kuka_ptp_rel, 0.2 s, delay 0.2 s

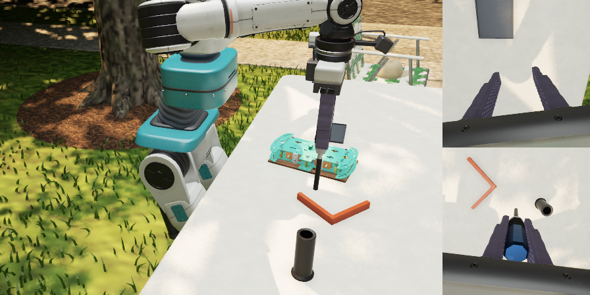R joints 130 69 -122 99 -76 94 30, 431 -409 272, 0 0 -100, -6 -100 0, 28. L joints 113 68 -123 115 -87 76 -40, 398 330 148, 0 0 -100, -100 -10 0, 60. Torso joints 368. Base. Camera 441 -1195 658, -24 85 -47, 96 27 -1

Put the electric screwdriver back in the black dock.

R: PTP_REL {A1 -0.30, A2 2.96, A3 0.50, A4 -2.92, A5 -2.31, A6 1.30, A7 -9.78}
R: GRIP(17.8)
L: PTP_REL {A1 0.05, A2 0.06, A3 0.00, A4 0.11, A5 -0.03, A6 0.03, A7 0.06}
